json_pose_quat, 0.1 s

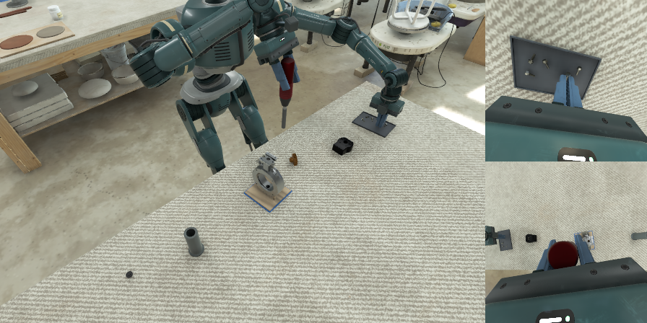R 503 -108 405, 49 8 -87, 16 -99 0, 35. L 558 388 22, 0 0 -100, 99 13 0, 3. Base. Camera 973 -618 836, -56 40 -73, 63 78 -5
{"right": {"position": [0.503, -0.108, 0.405], "rotation": [0.020, -0.964, -0.080, -0.254], "gripper": 0.035}, "left": {"position": [0.558, 0.388, 0.022], "rotation": [0.001, -0.659, -0.752, -0.002], "gripper": 0.003}, "base": [0.000, 0.000, 0.000]}

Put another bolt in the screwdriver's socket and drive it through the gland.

{"right": {"position": [0.502, -0.108, 0.406], "gripper": 0.000}, "left": {"position": [0.558, 0.385, 0.047], "rotation": [-0.006, -0.679, -0.734, 0.006], "gripper": 0.004}}
